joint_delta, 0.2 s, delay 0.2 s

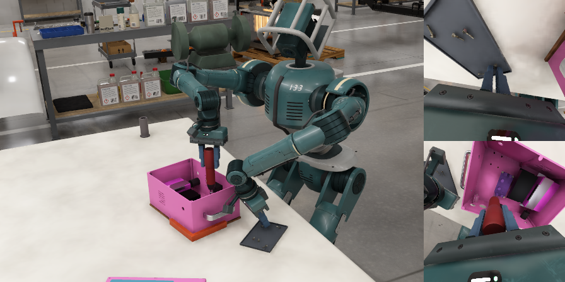R joints 105 12 -97 84 -76 87 41, 467 7 184, 2 1 -100, 50 -86 0, 34. L joints 101 29 -126 91 -65 80 32, 404 186 19, -39 14 -91, -33 -94 0, 8. Torso joints 304. Base. Camera 1348 1114 833, -58 -72 -38, -76 64 -5

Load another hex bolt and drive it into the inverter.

R497500499500501500499466 L522579513630373401586501 T499 B500500500
